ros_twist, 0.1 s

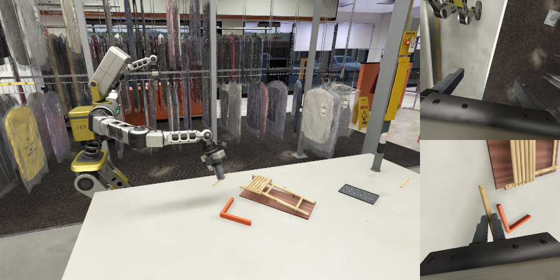R 590 -505 99, 26 -30 -92, 59 -70 40, 11. L 361 439 416, 0 0 -100, -1 100 0, 110. Base. Camera 307 -1428 630, 23 91 -34, 97 -25 -2

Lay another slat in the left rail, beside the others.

right_twist: {linear: {x: 0.003, y: 0.001, z: -0.003}, angular: {x: 0.00, y: 0.00, z: 0.00}}
right_gripper: {position: 0.010}
left_twist: {linear: {x: 0.000, y: 0.000, z: 0.000}, angular: {x: 0.00, y: 0.00, z: 0.00}}
left_gripper: {position: 0.110}
cmd_vel: {linear: {x: 0.271, y: 0.000}, angular: {z: 0.00}}
